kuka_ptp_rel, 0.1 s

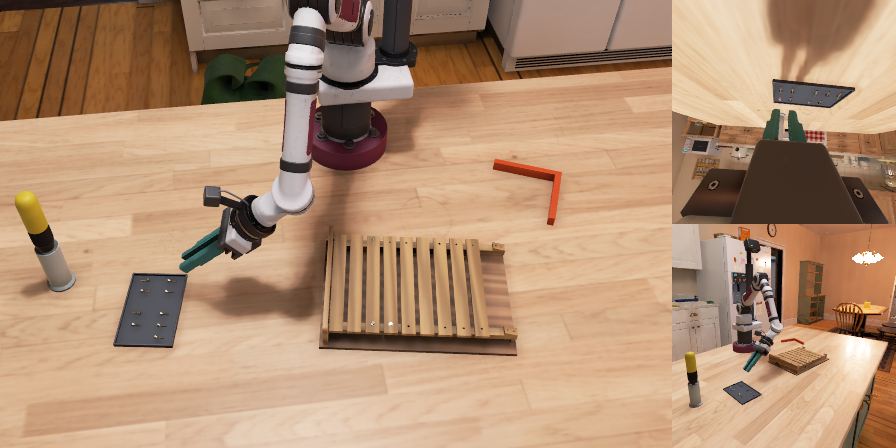R joints 20 47 106 -92 57 -51, 341 -312 73, -12 -74 -67, 99 -15 -1, 12. Camera 1131 -171 995, -67 9 -74, 13 99 0

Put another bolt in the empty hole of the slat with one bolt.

PTP_REL {A1 0.86, A2 2.05, A3 -0.33, A4 -3.54, A5 1.03, A6 2.34}
